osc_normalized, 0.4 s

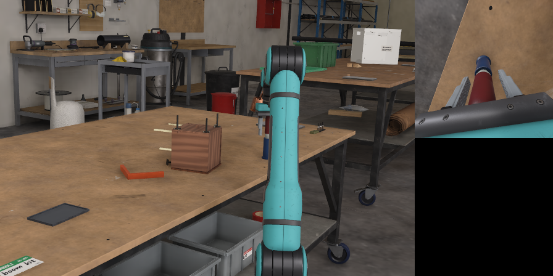R 435 -678 111, 0 -1 -100, 75 67 0, 60. Base. Camera -501 1337 555, 51 -83 -21, -85 -53 3

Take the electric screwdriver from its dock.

[-0.003, 0.003, -0.009, 0.000, 0.000, 0.000, 0.64, 0.000, 0.000, 0.000]
